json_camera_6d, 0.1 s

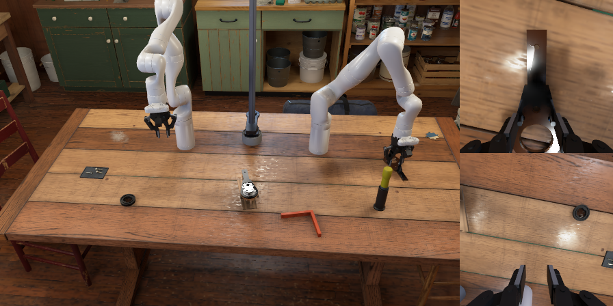R -276 -87 1803, 4 79 61, -100 8 -3, 29. L 762 34 2011, 4 80 60, -99 11 -8, 47. Camera 2060, -4 -80 -60
{"right": {"position": [-0.276, -0.087, 1.803], "rotation": [0.074, 0.602, -0.795, -0.996, 0.079, -0.034], "gripper": 0.029}, "left": {"position": [0.762, 0.034, 2.011], "rotation": [0.133, 0.595, -0.793, -0.990, 0.112, -0.083], "gripper": 0.047}}

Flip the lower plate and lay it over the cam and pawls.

{"right": {"position": [-0.275, -0.087, 1.802], "rotation": [0.066, 0.605, -0.793, -0.997, 0.076, -0.025], "gripper": 0.029}, "left": {"position": [0.762, 0.033, 2.010], "rotation": [0.132, 0.594, -0.793, -0.990, 0.111, -0.082], "gripper": 0.035}}
